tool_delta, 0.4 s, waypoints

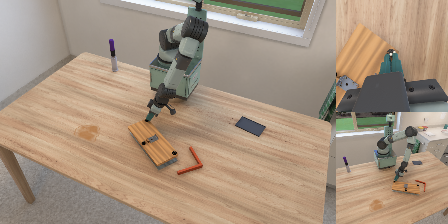R -89 1078 1180, -43 90 11, 20 -3 98, 6. Camera 1160, 1 66 75, 100 -1 0

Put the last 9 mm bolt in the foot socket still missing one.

R499499504500500500497
